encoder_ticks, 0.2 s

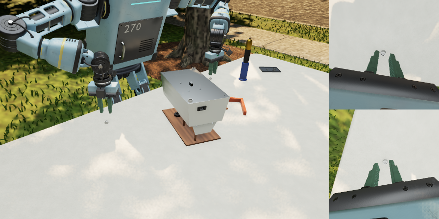R joints 79 79 -92 135 61 -71 -73, 290 -334 57, 0 1 -100, 72 69 0, 26. L joints 83 81 -97 132 61 -68 57, 291 355 46, 0 0 -100, 0 -100 0, 25. Torso joints 451. Base. Camera 1162 -787 620, -64 58 -51, 66 75 1
2951,2943,1001,3578,2742,1237,1218,26,2988,2967,941,3548,2741,1279,2698,25,451,0,0,2048

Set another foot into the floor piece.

2934,2936,992,3570,2716,1251,1226,26,2988,2965,941,3548,2740,1275,2698,25,451,0,0,2048
